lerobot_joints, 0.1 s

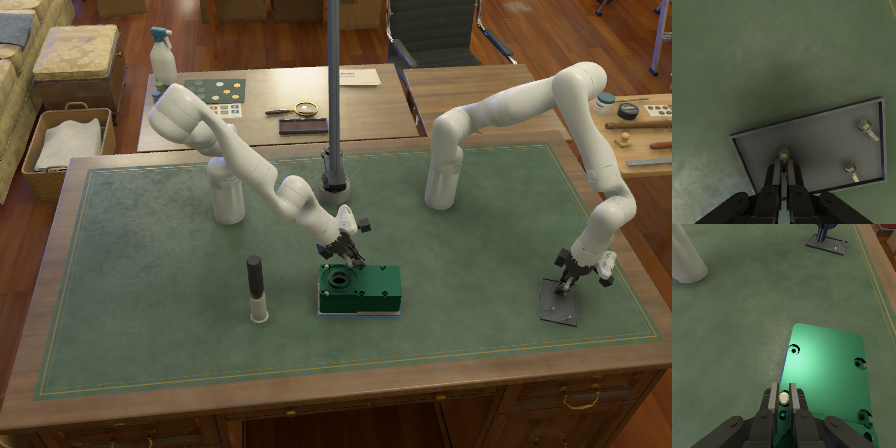R joints -9 46 -54 116 14 17 55, 385 15 115, -6 57 -82, 99 11 1, 11. L joints -36 47 -6 93 2 48 -24, 466 572 29, -8 -11 -99, 81 -58 0, 4. Camera 1457 -208 1349, -70 10 -71, 12 99 2
{"right_j1.pos": -9.0, "right_j2.pos": 46.0, "right_j3.pos": -53.7, "right_j4.pos": 116.2, "right_j5.pos": 13.7, "right_j6.pos": 17.1, "right_j7.pos": 54.7, "right_grip.pos": 12, "left_j1.pos": -36.4, "left_j2.pos": 47.1, "left_j3.pos": -6.1, "left_j4.pos": 92.5, "left_j5.pos": 1.9, "left_j6.pos": 47.7, "left_j7.pos": -23.7, "left_grip.pos": 5}

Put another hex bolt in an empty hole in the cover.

{"right_j1.pos": -9.0, "right_j2.pos": 46.0, "right_j3.pos": -53.7, "right_j4.pos": 116.2, "right_j5.pos": 13.7, "right_j6.pos": 17.1, "right_j7.pos": 54.7, "right_grip.pos": 29, "left_j1.pos": -36.4, "left_j2.pos": 47.3, "left_j3.pos": -6.1, "left_j4.pos": 92.6, "left_j5.pos": 1.9, "left_j6.pos": 47.5, "left_j7.pos": -23.6, "left_grip.pos": 3}
